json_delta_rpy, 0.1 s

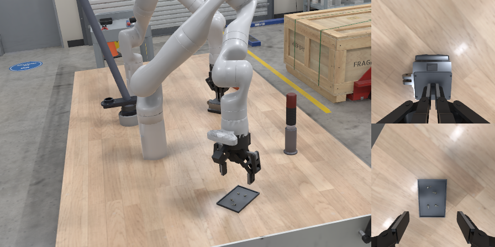R 259 -694 82, 0 0 -100, -62 78 0, 85. L 393 -23 71, 0 -1 -100, 69 -72 0, 7. Camera -45 -1741 753, 14 90 -41, 98 -20 -9

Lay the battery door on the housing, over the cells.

{"left": {"position": {"x": -0.5, "y": 0.0, "z": -0.5}, "rotation": {"roll": 0.0, "pitch": -0.1, "yaw": 0.2}, "grip": 0.05}}
